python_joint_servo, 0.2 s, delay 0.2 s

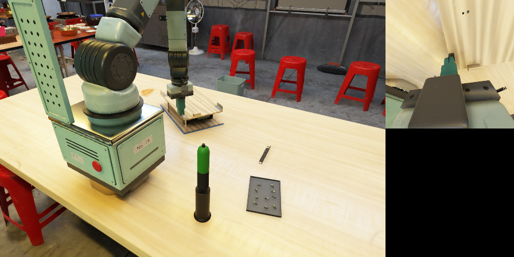R joints 1 42 5 132 -27 8 -28, 347 -9 89, 0 0 -100, 84 -54 0, 0. Camera -430 -567 579, 72 46 -51, 54 -84 -1
arm.servo_j([0.013, 0.727, 0.087, 2.295, -0.471, 0.131, -0.486])
arm.gripper.move(0.000)

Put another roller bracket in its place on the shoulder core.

arm.servo_j([0.007, 0.741, 0.080, 2.294, -0.473, 0.116, -0.484])
